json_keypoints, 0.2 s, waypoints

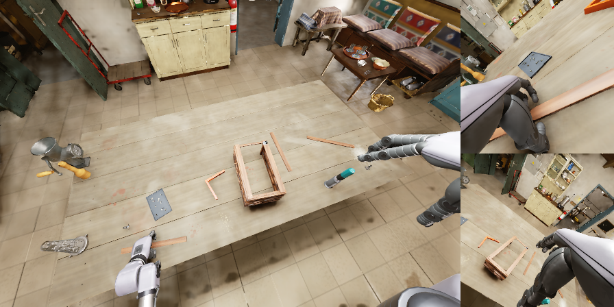R 218 -313 630, 1 0 -100, 100 0 1, 96, tips 15 -12 123, 26 105 124, 5 106 125, -16 106 122, -40 102 103. L 334 335 -2, 0 0 -100, -100 -3 0, 24, tips 16 -19 109, 23 -73 109, 5 -43 75, -11 -40 66, -27 -38 59. Base. Head -18 60. Camera 224 -21 879, 48 -16 -86, -32 -95 0
{"right": {"points": [217.0, -312.6, 749.5, 159.7, -312.7, 629.2, 275.7, -313.0, 629.9], "thumb": [15.0, -11.9, 123.1], "index": [25.9, 105.4, 124.4], "middle": [5.0, 106.2, 125.3], "ring": [-16.1, 106.2, 121.7], "little": [-39.7, 102.0, 103.2]}, "left": {"points": [334.1, 334.3, 118.0, 311.8, 334.2, -1.9, 356.1, 335.4, -2.0], "thumb": [15.7, -19.1, 108.6], "index": [23.3, -73.2, 109.5], "middle": [5.0, -43.5, 74.6], "ring": [-11.3, -40.3, 66.5], "little": [-27.0, -37.6, 59.3]}, "base": [0.0, 0.0, 0.000], "head": [-0.321, 1.042]}

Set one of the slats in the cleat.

{"right": {"points": [216.9, -312.4, 749.4, 159.6, -312.5, 629.1, 275.6, -312.8, 629.7]}, "left": {"points": [333.2, 334.4, 119.9, 315.9, 334.3, -0.2, 352.1, 335.4, 0.1], "thumb": [15.7, -24.6, 108.6], "index": [23.3, -68.3, 109.8], "middle": [5.0, -43.5, 74.7], "ring": [-11.4, -40.3, 66.6], "little": [-27.1, -37.6, 60.0]}}
